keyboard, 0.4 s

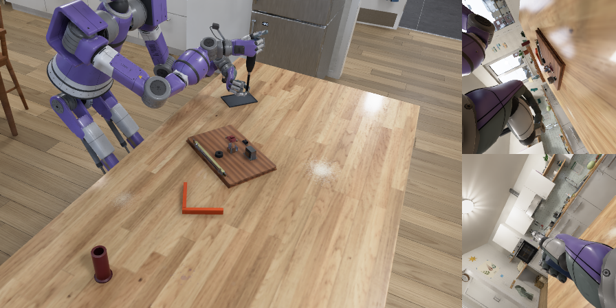R 173 609 1534, 70 -7 71, 71 -4 -70, 0, tips 66 95 80, 21 38 78, 5 35 75, -11 33 73. L 139 832 1485, 87 19 -46, 46 3 89, 0, tips 18 -39 107, 19 -52 108, 7 -45 63, -10 -44 55. Base. Camera 1717, 5 62 79, 100 -8 0

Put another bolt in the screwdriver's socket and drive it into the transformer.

L> w2
